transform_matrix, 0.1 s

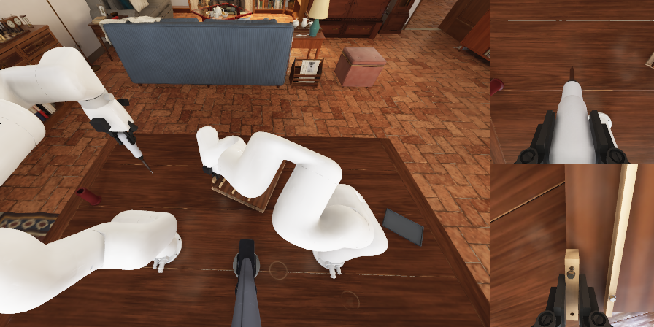R 373 153 76, 3 1 -100, -42 -91 -2, 11. L 349 440 337, 0 0 -100, 0 -100 0, 34. Camera -87 2 799, 59 2 -81, 3 -100 0
right matrix: 0.906 -0.423 0.026 0.373 -0.423 -0.906 0.012 0.153 0.018 -0.022 -1.000 0.076; gripper: 0.011
left matrix: 1.000 0.002 0.001 0.349 0.002 -1.000 -0.004 0.440 0.001 0.004 -1.000 0.337; gripper: 0.034

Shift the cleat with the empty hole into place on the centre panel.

right matrix: 0.907 -0.421 0.020 0.372 -0.422 -0.907 0.015 0.153 0.012 -0.022 -1.000 0.073; gripper: 0.000
left matrix: 1.000 0.005 0.001 0.349 0.005 -1.000 -0.005 0.440 0.001 0.005 -1.000 0.338; gripper: 0.000
